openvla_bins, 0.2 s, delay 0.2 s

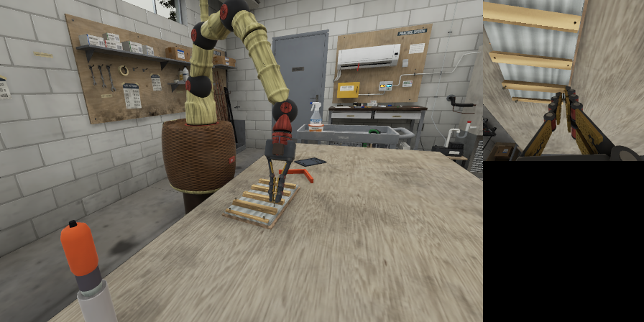R 107 112 691, -13 99 -8, 94 9 -34, 6. Base. Camera 1141, -3 -95 -29

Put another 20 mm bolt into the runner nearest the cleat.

128 129 128 128 128 128 12 128 128 128
